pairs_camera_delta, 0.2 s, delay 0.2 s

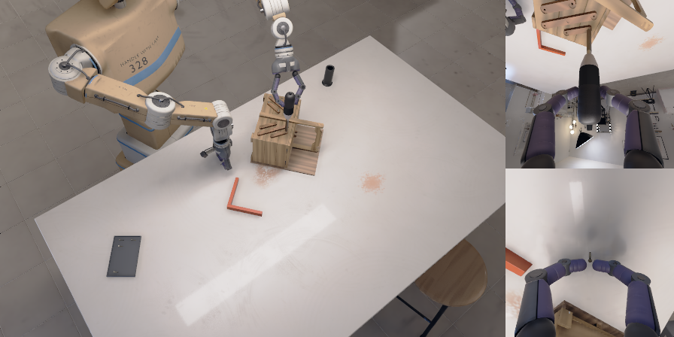R -119 -23 1645, -4 50 87, -50 -76 42, 7, tips 0 -12 130, 0 11 130. L 122 -225 1401, 13 95 29, 98 -17 14, 28, tips 0 22 145, 0 -23 146. Base. Camera 2135, 0 -55 -84

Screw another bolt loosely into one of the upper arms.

R: position x=+0 y=+0 z=+0 grip=+1 thumb thumb_x=+0 thumb_y=+0 thumb_z=+0 index index_x=+0 index_y=+0 index_z=+0 | L: position x=-1 y=+0 z=+0 rotation rx=-0.1 ry=+0.0 rz=+0.0 grip=-15 thumb thumb_x=+0 thumb_y=-29 thumb_z=-14 index index_x=+0 index_y=+40 index_z=-22 | base forward=+0 left=+0 turn_left=+0.0
